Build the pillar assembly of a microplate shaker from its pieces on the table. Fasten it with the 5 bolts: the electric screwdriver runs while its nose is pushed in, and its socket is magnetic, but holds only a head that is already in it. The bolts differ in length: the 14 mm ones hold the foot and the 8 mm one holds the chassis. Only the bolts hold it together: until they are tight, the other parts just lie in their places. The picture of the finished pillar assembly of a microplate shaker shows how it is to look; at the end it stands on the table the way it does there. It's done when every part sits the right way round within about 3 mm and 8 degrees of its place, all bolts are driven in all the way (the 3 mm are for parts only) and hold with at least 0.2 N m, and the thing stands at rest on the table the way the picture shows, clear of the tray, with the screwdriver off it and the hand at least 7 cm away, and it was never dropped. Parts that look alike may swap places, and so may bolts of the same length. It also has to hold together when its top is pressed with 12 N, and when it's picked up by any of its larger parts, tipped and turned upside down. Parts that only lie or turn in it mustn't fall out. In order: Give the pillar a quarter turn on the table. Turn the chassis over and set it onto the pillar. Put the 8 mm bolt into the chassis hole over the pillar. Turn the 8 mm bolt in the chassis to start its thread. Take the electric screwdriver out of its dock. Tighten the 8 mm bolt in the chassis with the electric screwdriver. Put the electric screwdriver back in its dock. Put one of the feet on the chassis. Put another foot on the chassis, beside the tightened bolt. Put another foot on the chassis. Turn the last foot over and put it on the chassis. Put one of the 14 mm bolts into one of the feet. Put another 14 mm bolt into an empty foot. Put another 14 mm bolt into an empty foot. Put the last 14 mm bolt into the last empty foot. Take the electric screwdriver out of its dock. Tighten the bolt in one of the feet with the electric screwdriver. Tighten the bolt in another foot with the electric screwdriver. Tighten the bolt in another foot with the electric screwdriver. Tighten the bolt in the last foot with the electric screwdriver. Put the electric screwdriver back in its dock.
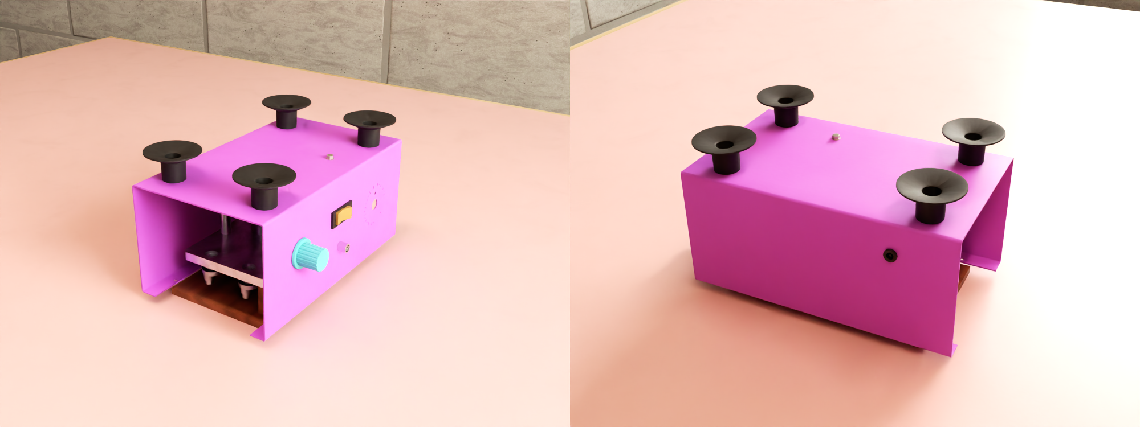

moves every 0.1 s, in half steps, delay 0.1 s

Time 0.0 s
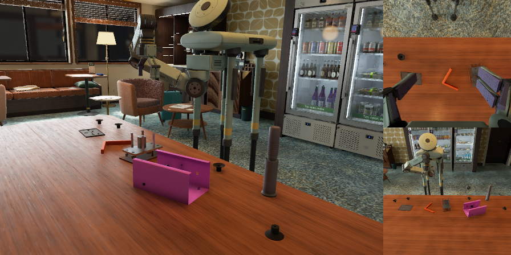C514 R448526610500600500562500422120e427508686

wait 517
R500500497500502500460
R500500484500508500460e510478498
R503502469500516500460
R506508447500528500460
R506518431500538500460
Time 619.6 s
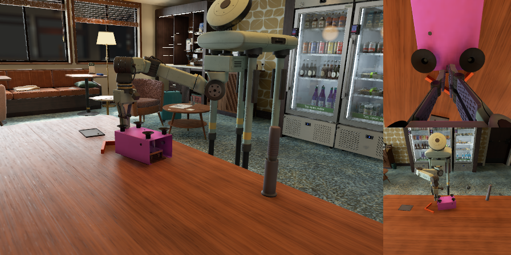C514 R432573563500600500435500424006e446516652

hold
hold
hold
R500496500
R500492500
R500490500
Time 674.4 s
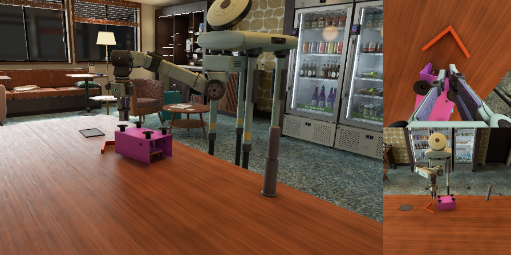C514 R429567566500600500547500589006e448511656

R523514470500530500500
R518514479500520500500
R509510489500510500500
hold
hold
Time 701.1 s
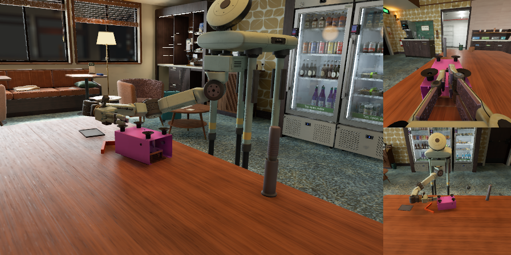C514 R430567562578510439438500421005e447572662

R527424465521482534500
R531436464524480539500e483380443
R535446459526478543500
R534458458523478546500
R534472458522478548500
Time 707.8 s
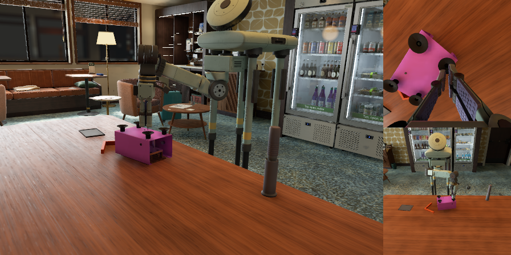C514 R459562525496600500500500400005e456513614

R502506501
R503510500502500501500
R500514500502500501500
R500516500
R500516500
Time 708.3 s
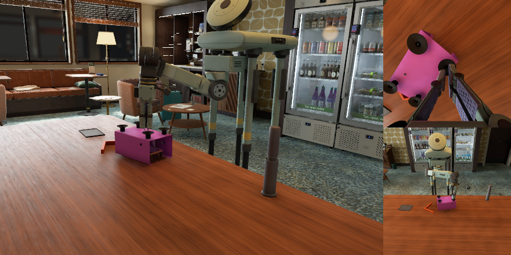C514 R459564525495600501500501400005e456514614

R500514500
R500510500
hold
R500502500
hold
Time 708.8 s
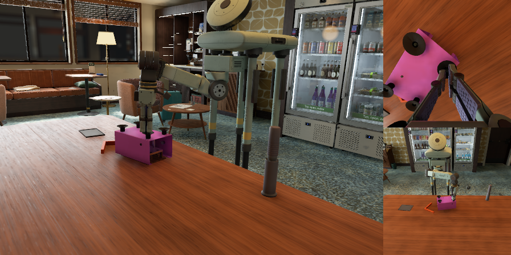C514 R459567525495600501500501400005e456515614

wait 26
R500500500500500500504
hold
hold
R500496500
R500492500
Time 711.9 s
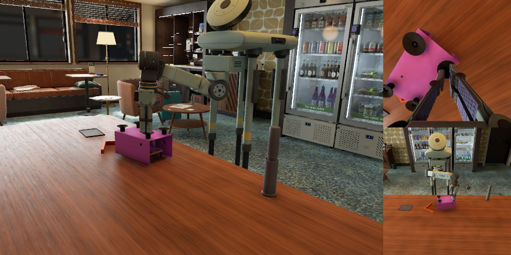C514 R459567525495600501500501400010e456515614

R500486500
R501484498
R501482498
R500484500
R500488500
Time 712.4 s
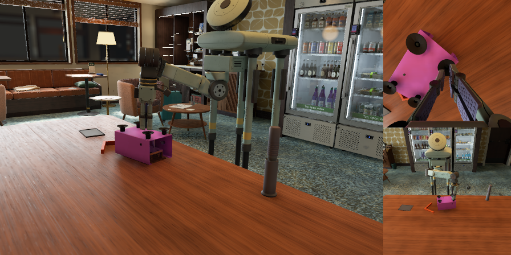C514 R459564525495600501500501400010e456514613

R500492500
hold
R500498500
hold
hold
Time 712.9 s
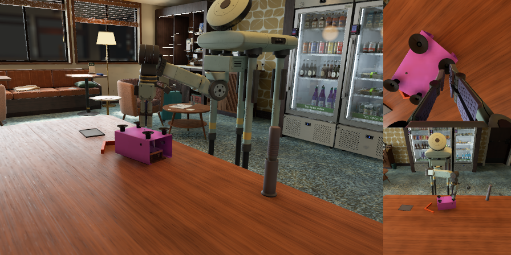C514 R459562525495600501500501400010e457513613

hold
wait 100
R500498500500500500540
R510492495500502497540
R523486488501504493540
R544480480499508486540
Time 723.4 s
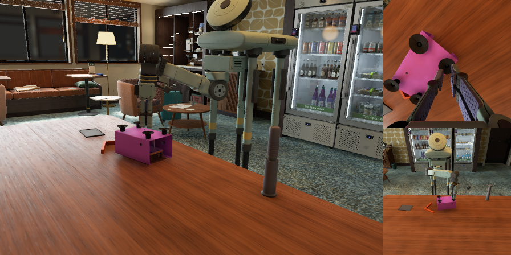C514 R460561524496600501500501400020e457513613

R560478470500512479532
R577478463499518470500
R589482458497520463500
R596484453493524459500
R597486452491524458500
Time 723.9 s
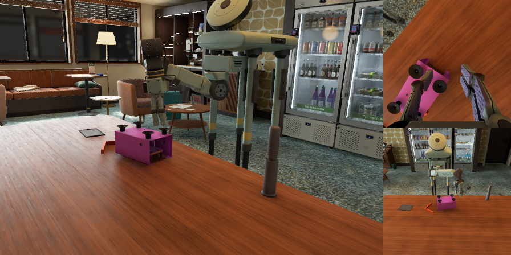C514 R477556516517599499488502401062e461515605

R596490450490524457500
R598492450487524457500
R596494450486526459500
R594496452484526460500
R596498450483526459500
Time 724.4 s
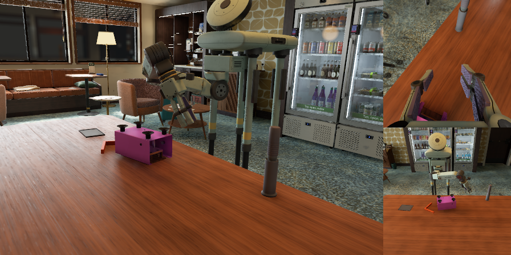C514 R502553503549585483467501406061e461524600

R596498450480526459500e485552505
R594500449477524462500
R594502452476524464500
R597508452478524465500
R590508454476522469500
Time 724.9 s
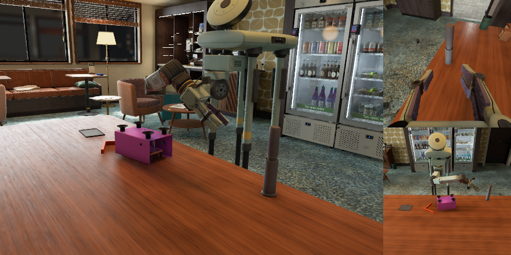C514 R527553490568560458447500415061e459537600

R582510457480518475500
R572514462483514480500
R556516469486510485500
R538516477491508492500
R520508489495504496500
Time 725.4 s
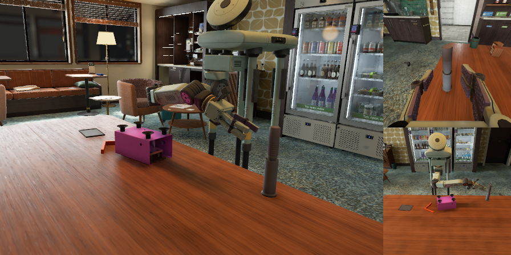C514 R547556479571537440435500424061e462547595

hold
hold
hold
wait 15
R501502498
R508504494
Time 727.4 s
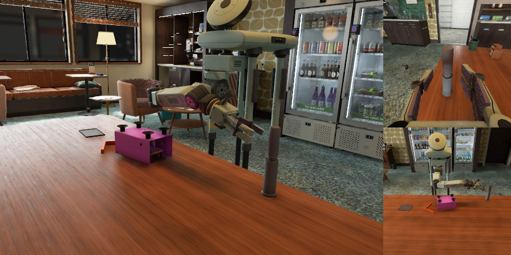C514 R549557478571535438434500425061e463548594

R515508486
R524510478
R528514474
R533516471
R532516469
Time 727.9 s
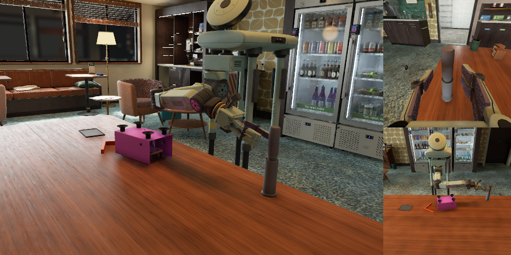C514 R555560473571535438434500425061e467549590

R532514472
R527512478
R520510483
R513508488
R509504492
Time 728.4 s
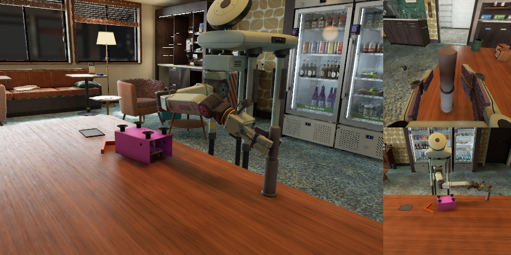C514 R561563467571535438434500425061e474550584

R504502495
hold
hold
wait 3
R500500500500500500460
R500500500500500500460
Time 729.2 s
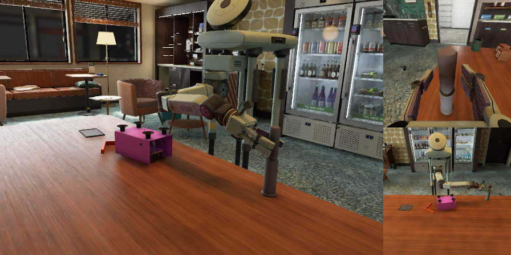C514 R562563466571535438434500425061e475550583

R500500500500500500460
R500500500500500500460
R500500500500500500460
R500500500500500500466
hold
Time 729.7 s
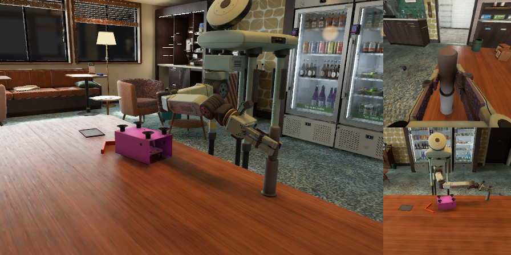C514 R562563466571535438434500425031e475550583

hold
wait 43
R500498500
R500490500
R500478500
R500458500
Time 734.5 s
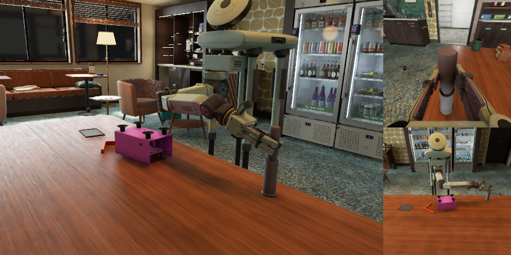C514 R562563466570535438434500425031e475550582

R500444500
R500434500
R500426500
R500420500
R499422502
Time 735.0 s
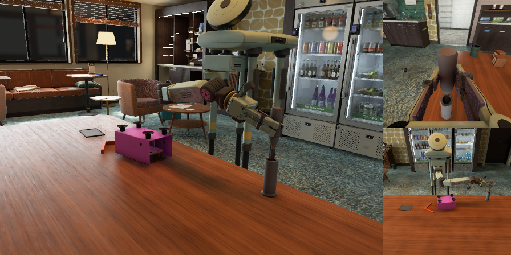C514 R562547466570535438434500425031e475542582

R490424505498502499500
R481434510498504499500
R465446522498508499500
R450462531500514500500
R431478541500520500500e444446568
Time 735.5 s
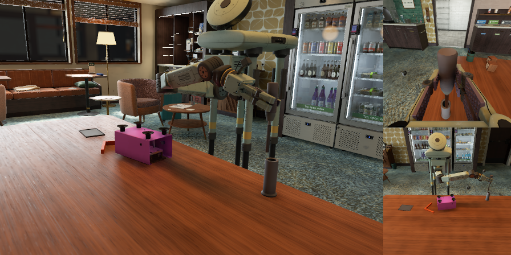C514 R557531469568534435431500428031e474531584

R417488547500522500500
R410494552500526500500
R410496552500526500500
R408498555502528501500e466434598
R407500552502528501500e468464589
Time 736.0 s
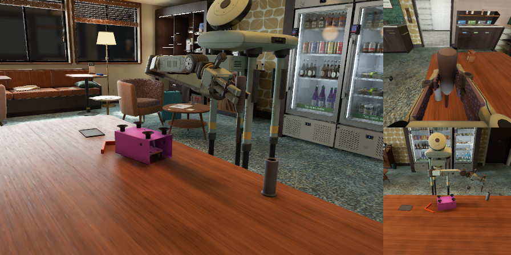C514 R535528482551534421416499445031e460515606

R409500551500528500500e463496579
R407498552500530500500e459528573
R407496552500530500500e463530571
R409498548500530500500
R407498549500530500500
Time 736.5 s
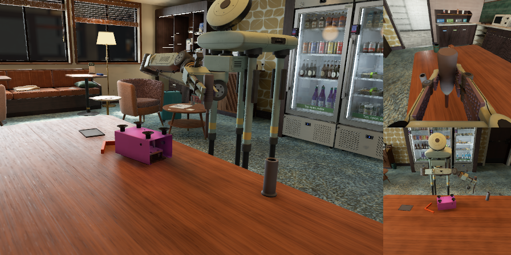C514 R512528496529534411405499469031e451513628

R407500549500530500500
R407500549500530500500
R406502551500530500500e490510570
R407500552500528500500
R406502551500526500500
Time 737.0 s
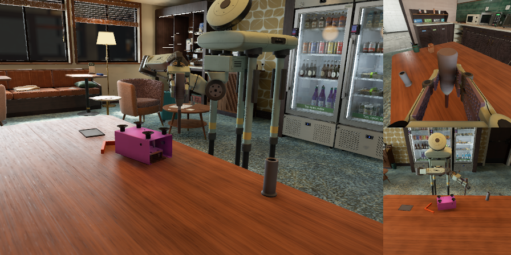C514 R488529509505534406400499495031e447516646

R416504546500522500500e497512561
R425506541500520500500
R443506533499514502500
R460504521499508502500
R477502512500504500500
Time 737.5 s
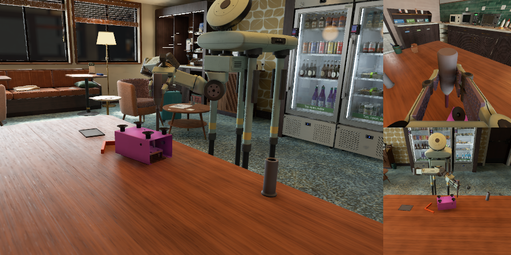C514 R469530520489534406401499511031e446519662

hold
hold
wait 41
R499500502
R496500502
R492502506e502494510
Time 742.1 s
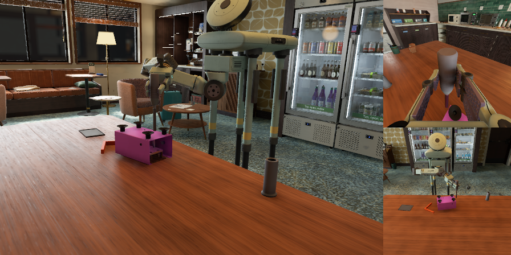C514 R467531521488534407401499512031e446520664

R487502510500498500500
R481502513
R478504513500496500500
R478504513500496500500
R482504511
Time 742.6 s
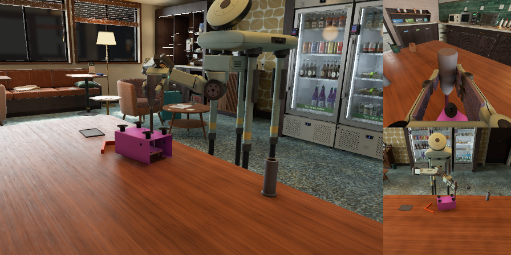C514 R464532523490534407401499511031e447519668

R488506508500498500500
R493506505
R497506503
R502506501
R500504500
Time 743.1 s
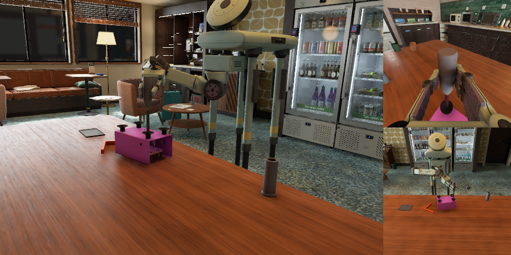C514 R461533525492534406400499509031e447520671

R500502500
hold
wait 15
R501498498
R503500500
R502502501
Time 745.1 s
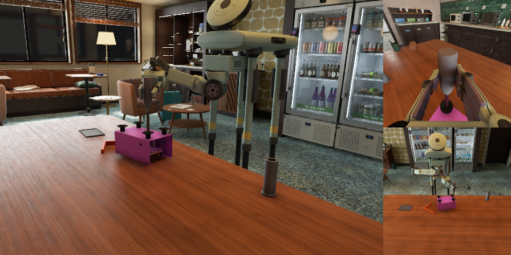C514 R461534525492534406400499509031e447521671

R500504500
R500504500
R500504500
hold
hold
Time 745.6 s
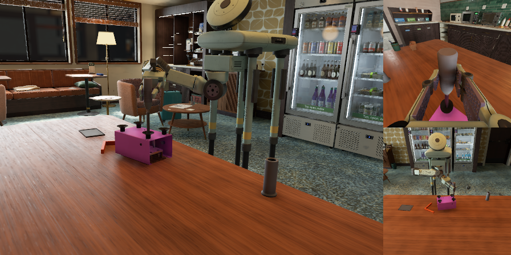C514 R461535525492534406400499509031e447522670

R500500500
hold
R498502499
hold
hold
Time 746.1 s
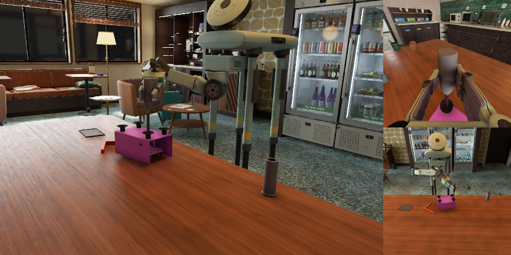C514 R461535525492534406400499509031e447522670

hold
hold
hold
hold
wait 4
R500502500500504500500
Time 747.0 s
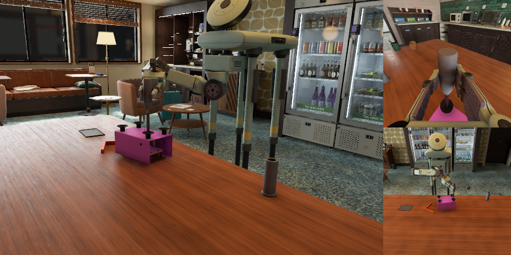C514 R461535525492535407400499509031e447522670

R500502500500518500500
R500500500500528500500e492510472
R500500500500534500500
R501498498499524502500
R501498498497500500500
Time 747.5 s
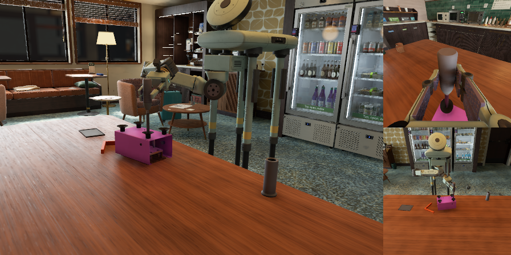C514 R461536525474535410404499528031e445523666

R500496500498478499500
R497498503500466500500
R499498502500464500500e516468537
R502498501500466500500
R499498502500466500500e514470517
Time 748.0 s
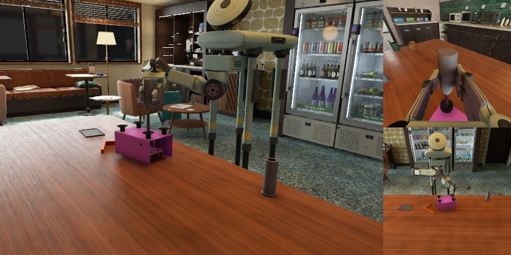C514 R461536525494535406400500506031e446522670

R496496499500468500500e493530502
R494498498499478502500
R500498500499502502500
R503500503500522500500e518438507
R506500502500530500500e511460499
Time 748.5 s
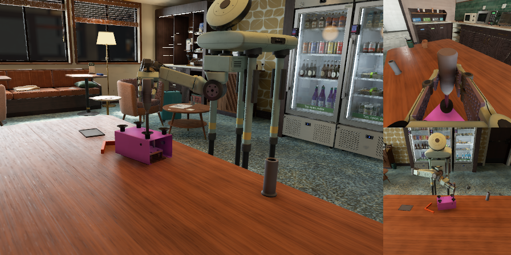C514 R460535525507535406400499493031e447522672

R502498501498530499500
hold
hold
hold
hold
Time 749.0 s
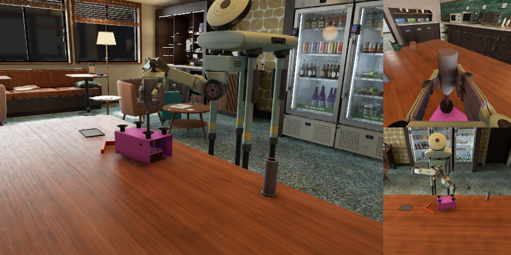C514 R461535525492534406400500508031e448518671

hold
R500498500
hold
R500500500
hold
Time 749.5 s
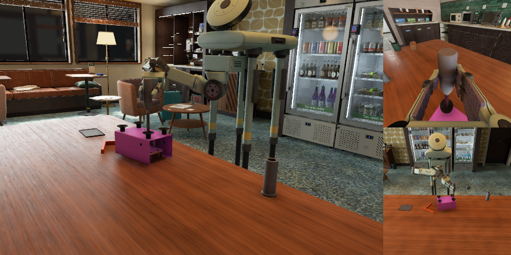C514 R461535525492534406400500508031e448518671

R500500500
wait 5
R500500500
hold
R499502502
R499504502
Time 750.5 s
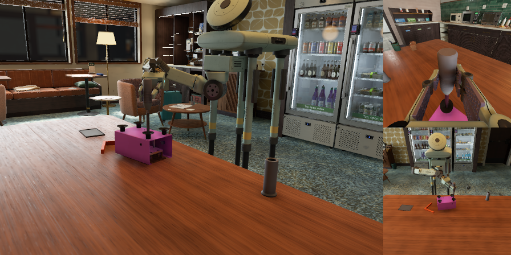C514 R461536525492534406400500508031e448519671

hold
R500506500
hold
R498508499e501496498
R498508499
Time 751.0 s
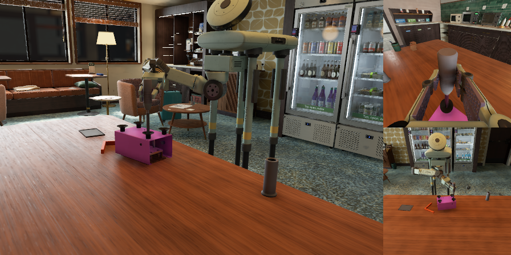C514 R461536525492534406400500508031e447519671

R500508500
R500510500
hold
R498510499
hold
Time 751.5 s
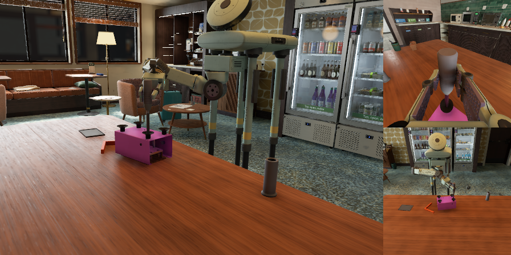C514 R461536525492534406400499508031e448519671

hold
hold
hold
R500510500
hold
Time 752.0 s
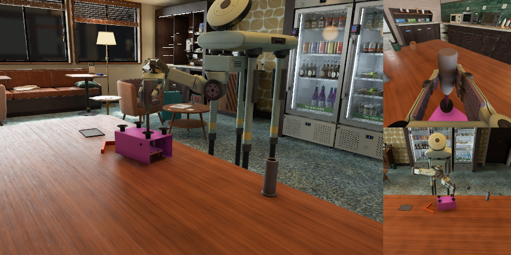C514 R461536525492534406400499508031e448519671

hold
hold
hold
hold
hold
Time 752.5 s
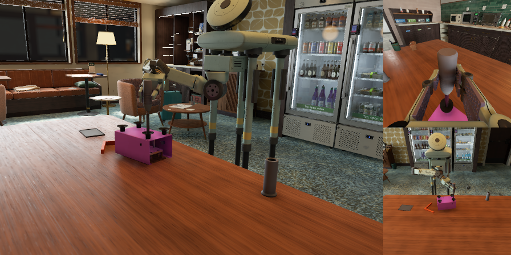C514 R461537525492533406400499508031e447520671

hold
R498508499
hold
hold
R500510500
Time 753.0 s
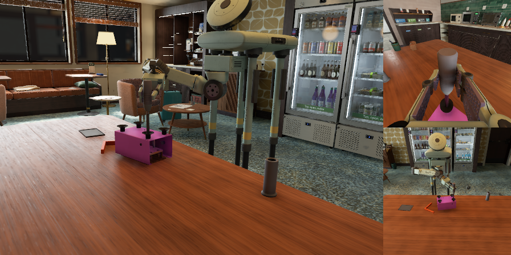C514 R461537525492534406400500508031e447520671

hold
hold
hold
hold
hold
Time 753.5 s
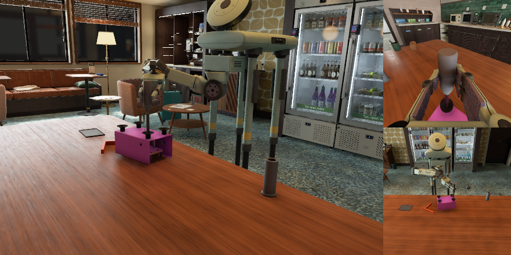C514 R461537525492533406400499508031e447520671

hold
hold
R498510499
hold
hold
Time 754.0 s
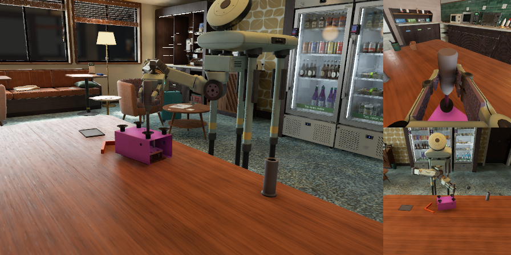C514 R461537525492534406400500508031e447520671

hold
hold
hold
hold
R500510500
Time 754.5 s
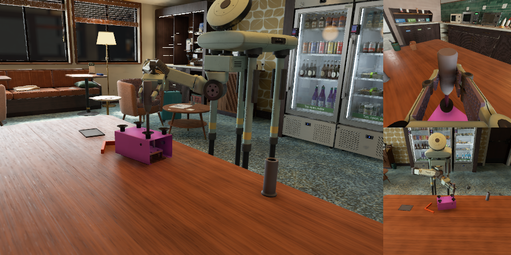C514 R461537525492534406400500508031e447520671

hold
hold
hold
hold
R498510499
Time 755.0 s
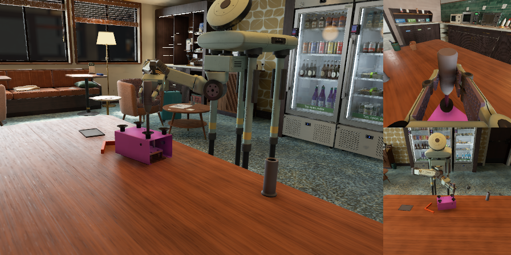C514 R461537525492533406400500508031e447521671

hold
hold
hold
hold
hold
